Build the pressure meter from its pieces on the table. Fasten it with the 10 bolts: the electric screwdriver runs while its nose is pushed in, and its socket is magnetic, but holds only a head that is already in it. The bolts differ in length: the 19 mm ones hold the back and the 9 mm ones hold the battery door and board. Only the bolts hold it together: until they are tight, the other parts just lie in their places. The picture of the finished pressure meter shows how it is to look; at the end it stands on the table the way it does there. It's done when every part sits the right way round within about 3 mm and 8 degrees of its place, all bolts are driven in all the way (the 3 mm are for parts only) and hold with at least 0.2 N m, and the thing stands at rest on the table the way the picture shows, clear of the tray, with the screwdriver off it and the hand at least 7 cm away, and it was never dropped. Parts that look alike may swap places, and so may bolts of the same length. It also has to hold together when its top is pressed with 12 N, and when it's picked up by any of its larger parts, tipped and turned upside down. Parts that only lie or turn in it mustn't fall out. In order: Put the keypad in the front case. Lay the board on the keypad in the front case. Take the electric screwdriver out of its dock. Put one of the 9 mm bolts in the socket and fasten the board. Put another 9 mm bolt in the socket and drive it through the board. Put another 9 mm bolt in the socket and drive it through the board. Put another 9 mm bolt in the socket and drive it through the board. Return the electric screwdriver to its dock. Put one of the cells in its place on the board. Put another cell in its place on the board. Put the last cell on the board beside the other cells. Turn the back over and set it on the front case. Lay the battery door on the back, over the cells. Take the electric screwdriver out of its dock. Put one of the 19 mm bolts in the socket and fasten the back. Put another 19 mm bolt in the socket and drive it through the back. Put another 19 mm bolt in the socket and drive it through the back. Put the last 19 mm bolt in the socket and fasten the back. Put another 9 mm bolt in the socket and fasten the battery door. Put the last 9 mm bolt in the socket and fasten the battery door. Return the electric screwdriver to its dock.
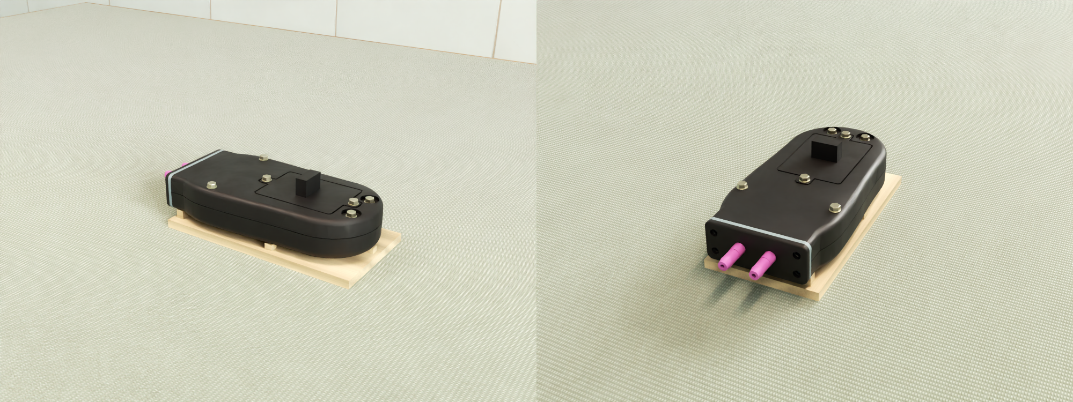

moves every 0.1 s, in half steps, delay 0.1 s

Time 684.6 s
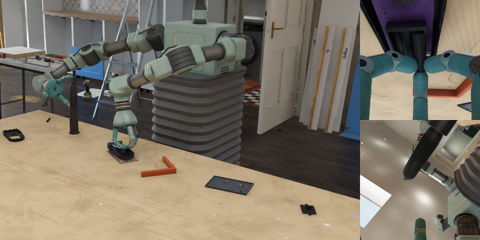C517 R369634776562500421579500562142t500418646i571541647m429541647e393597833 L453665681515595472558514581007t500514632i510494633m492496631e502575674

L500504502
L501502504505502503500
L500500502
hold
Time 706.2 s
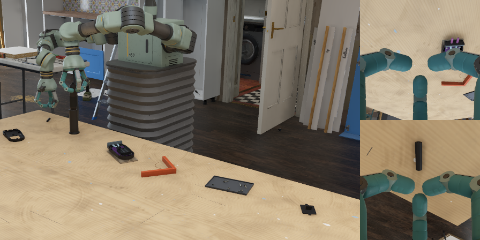C517 R344660804500600500413500550021t500480632i516509632m484509632e333586872 L396619722511597479558511581021t500519633i516490633m483491633e455543713

hold
hold
hold
hold
hold
R502496502
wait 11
R504508501
R504528501
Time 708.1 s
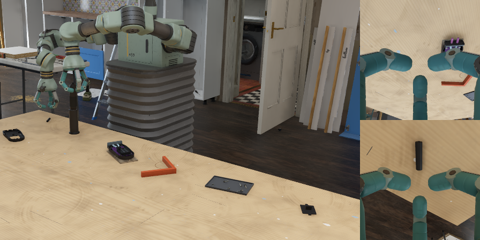C517 R344660804500600500413500550024t500479633i517510633m483510633e333586872 L396618722511597479558511581021t500519633i516490633m483491633e455543713

R506546501
R506558499
R506556499
R506548501
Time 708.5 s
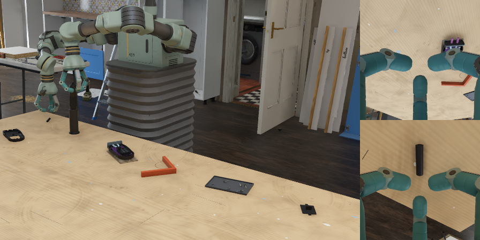C517 R344667804500600500413500550024t500479633i517510633m483510633e333589871 L396618722511597479558511581021t500519633i516490633m483491633e455543713

R504538501
R504532501t500501500i499500500m501500500
R504524499500498500500t500506500i496498500m505498500
hold
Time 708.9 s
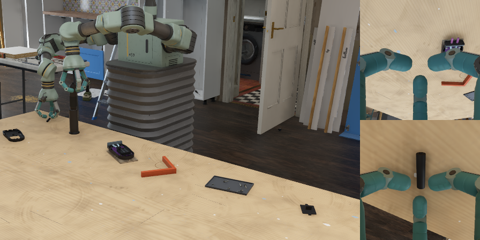C517 R344673804500600500413500550023t500480633i517510633m483510633e334592870 L396618722511597479558511581021t500519633i516490633m483491633e455543713

Rt500505500i496497500m504497500
Rt500504500i496497500m504497500
Rt500504500i496498500m504497500
Rt500504500i495498500m505497500
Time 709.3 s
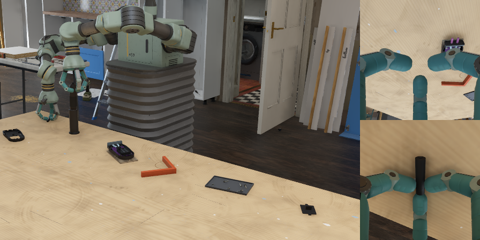C517 R344675804500600500413500549011t500487633i512506633m488507633e334592869 L396618722511597479558511581021t500519633i516490633m483491633e455543713

Rt500501499i498499498m502499498
Rt500502497i496498496m504498496
Ri497497496
Rt500502498m503499498
